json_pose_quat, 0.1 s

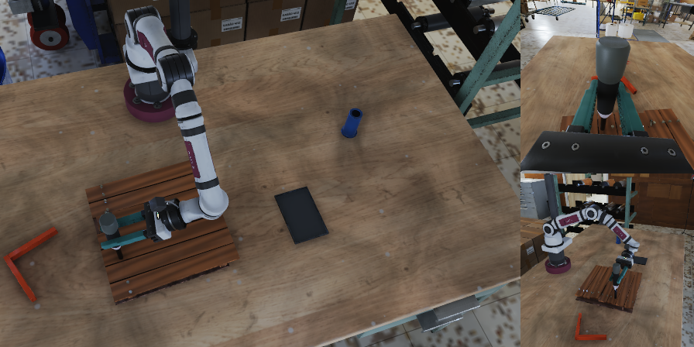R 480 -199 163, -10 -94 -31, -99 11 0, 29. Camera 1003 -117 1210, -47 24 -85, 32 94 8
{"arm": {"position": [0.480, -0.199, 0.163], "rotation": [0.437, 0.541, -0.603, 0.391], "gripper": 0.029}}

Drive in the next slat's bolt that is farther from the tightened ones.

{"arm": {"position": [0.480, -0.199, 0.161], "rotation": [0.435, 0.540, -0.604, 0.393], "gripper": 0.000}}
